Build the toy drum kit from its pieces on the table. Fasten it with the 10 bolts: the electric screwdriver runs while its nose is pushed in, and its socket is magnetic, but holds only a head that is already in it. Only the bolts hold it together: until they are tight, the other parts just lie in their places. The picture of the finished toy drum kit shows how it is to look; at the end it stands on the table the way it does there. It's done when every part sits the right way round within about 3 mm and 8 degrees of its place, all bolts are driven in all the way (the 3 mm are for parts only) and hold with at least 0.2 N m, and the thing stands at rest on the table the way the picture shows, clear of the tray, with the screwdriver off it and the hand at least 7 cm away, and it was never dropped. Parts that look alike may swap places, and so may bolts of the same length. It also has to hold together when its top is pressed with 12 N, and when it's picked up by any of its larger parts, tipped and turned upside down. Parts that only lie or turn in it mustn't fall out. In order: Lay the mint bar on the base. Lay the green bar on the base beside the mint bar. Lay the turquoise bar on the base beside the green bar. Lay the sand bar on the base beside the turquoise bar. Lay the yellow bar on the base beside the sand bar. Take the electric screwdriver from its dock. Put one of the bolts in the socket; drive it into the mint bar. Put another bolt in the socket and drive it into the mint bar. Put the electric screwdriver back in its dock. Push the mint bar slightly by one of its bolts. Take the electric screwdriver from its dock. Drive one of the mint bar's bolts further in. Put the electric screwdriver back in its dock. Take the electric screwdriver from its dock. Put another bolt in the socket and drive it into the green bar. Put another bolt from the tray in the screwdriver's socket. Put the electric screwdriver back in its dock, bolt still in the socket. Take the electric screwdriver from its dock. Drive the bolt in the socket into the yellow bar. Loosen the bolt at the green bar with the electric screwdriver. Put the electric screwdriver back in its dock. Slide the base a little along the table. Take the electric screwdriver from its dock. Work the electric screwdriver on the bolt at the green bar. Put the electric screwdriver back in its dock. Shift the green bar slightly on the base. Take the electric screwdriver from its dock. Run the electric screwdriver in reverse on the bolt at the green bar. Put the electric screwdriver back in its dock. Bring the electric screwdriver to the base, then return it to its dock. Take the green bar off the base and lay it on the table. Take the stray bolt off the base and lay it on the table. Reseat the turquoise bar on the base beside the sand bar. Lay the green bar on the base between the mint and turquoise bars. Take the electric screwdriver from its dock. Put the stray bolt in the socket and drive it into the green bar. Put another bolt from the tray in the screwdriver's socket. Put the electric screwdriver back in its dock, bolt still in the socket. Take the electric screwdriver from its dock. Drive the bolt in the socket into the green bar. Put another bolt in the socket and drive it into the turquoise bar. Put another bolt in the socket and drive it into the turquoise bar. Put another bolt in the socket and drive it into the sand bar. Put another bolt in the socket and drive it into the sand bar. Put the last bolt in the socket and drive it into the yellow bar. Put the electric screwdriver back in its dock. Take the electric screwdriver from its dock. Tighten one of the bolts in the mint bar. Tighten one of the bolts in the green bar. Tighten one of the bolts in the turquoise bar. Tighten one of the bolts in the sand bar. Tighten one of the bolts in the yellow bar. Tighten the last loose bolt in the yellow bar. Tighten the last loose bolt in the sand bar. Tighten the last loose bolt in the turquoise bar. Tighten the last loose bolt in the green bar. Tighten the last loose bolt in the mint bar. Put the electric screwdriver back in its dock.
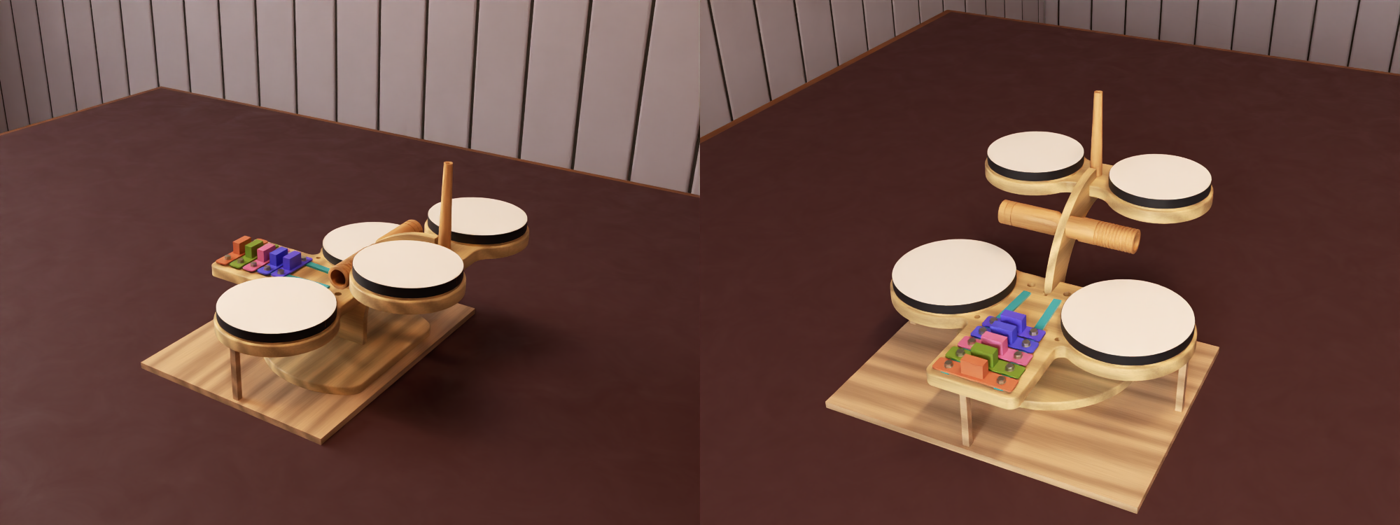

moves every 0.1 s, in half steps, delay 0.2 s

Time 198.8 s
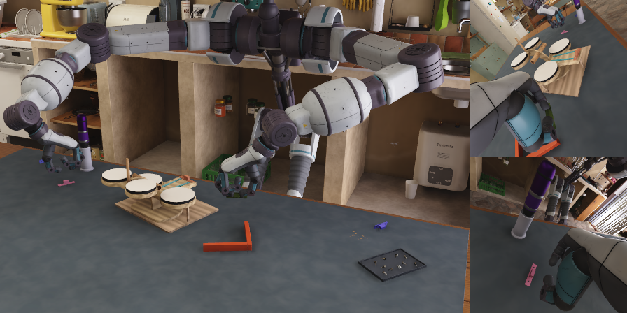C521 R356682678500600500587500549011t524536634i526580635m509554593e369587756 L496670617500600500600500493004t524459633i527425635m509445583e627581634

L425496563500534500500
L423498564500532500500
L426504565500532500500e419516480
L423504564501534502500
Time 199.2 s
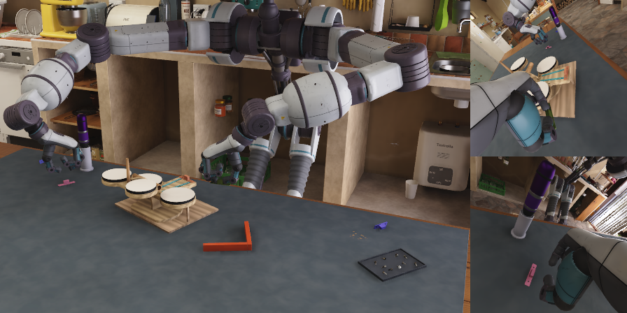C521 R356682678500600500587500549011t524536634i526580635m509554593e370587756 L482668629501600500595499470004t524459633i527425635m509445583e613583630

L423502564501534502500e410518485
L427504564502534499500
L434506558500530500500
L442510549501526502500e427520498
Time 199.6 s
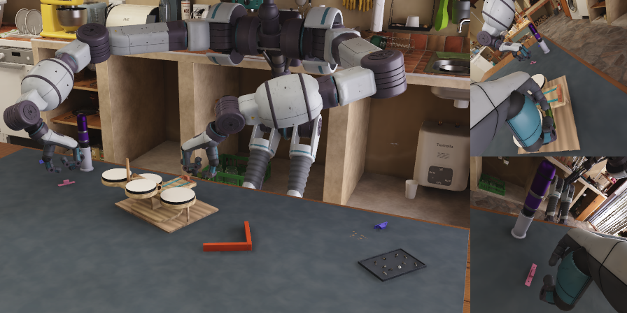C521 R356682678500600500587500549011t524536634i526580635m509554593e369587756 L468668641500600500587500450004t524459633i527425635m509445583e595586626

L457512534501522502500
L477514521500514500500
L492514511500506500500
L496504502
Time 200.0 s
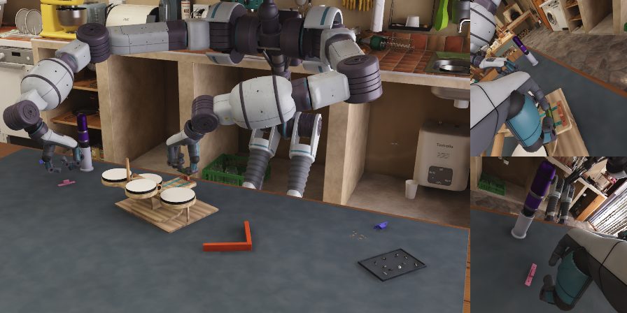C521 R356682678500600500587500549011t524536634i526580635m509554593e370587756 L457671650500600500576500435004t524459633i527425635m509445583e582590626

hold
hold
hold
hold
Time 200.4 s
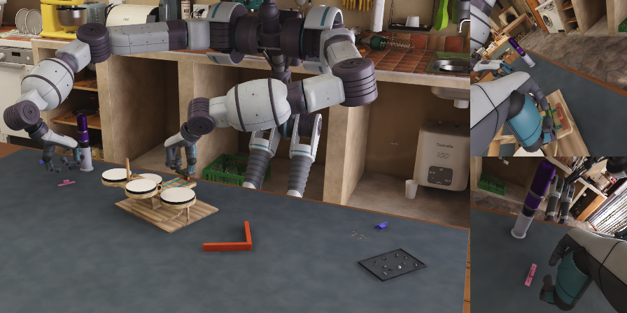C521 R356682678500600500587500549011t524536634i526580635m509554593e370587756 L456672651500600500575500434004t524459633i527425635m509445583e582591626

Li500502499
hold
hold
hold
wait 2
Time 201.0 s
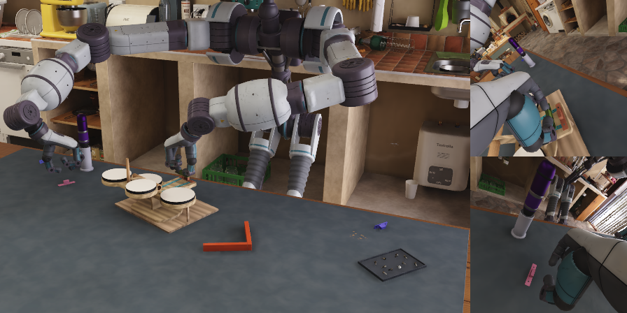C521 R356682678500600500587500549011t524536634i526580635m509554593e370587756 L456672651500600500575500434004t524459633i527425635m509445583e582591626

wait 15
L501502502
L501506502500502500500
L501512502
L498516501500502500500
L498520501
L498520501500502500500
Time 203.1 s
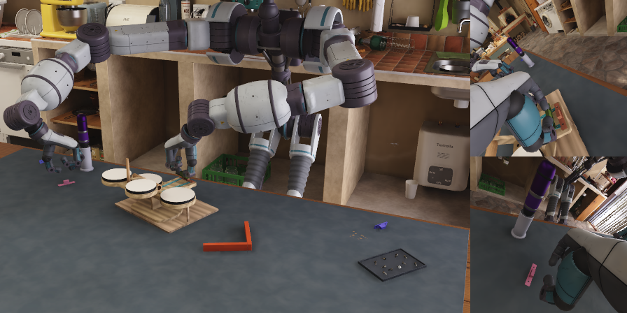C521 R356682678500600500587500549011t524536634i526580635m509554593e370587756 L456674651500600500575500434004t524459633i527425635m509445583e582592626

L498516501
L498510501
hold
hold
